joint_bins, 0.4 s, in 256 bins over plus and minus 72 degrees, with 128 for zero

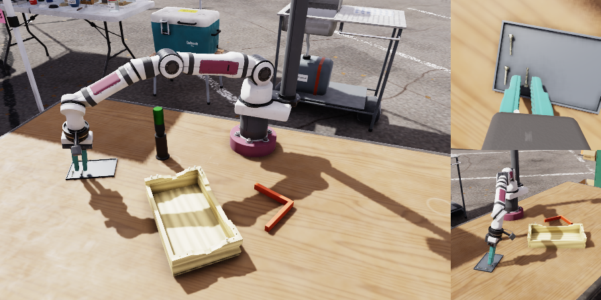R joints 48 73 40 -35 74 88, 352 -476 32, -10 -23 -97, -50 85 -14, 12. Camera 1044 201 688, -79 -23 -56, -29 96 2

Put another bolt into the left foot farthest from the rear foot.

128 132 125 128 127 129 39
